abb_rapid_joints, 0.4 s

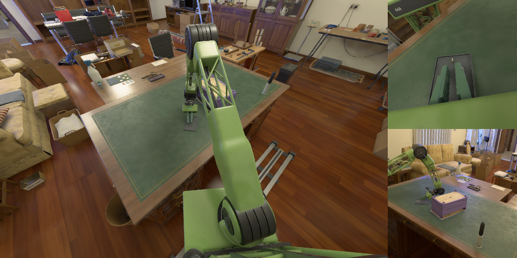R joints -10 56 101 13 83 6, 664 161 27, -86 8 -50, 9 100 0, 14. Torso joints 580. Base. Head -5 50. Camera 17 188 737, 64 -6 -77, -9 -100 0
MoveAbsJ [-9.9,55.7,100.6,13.3,82.6,6.2], vmax, fine, tool0;
g_MoveTo 14.0;
Set_torso [580.0];
Set_base [0.0,0.0,0.0];
Set_head [-5.0,50.1];

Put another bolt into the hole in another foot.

MoveAbsJ [-10.4,55.2,104.0,13.8,79.7,5.7], vmax, fine, tool0;
Set_base [0.0,0.1,0.0];
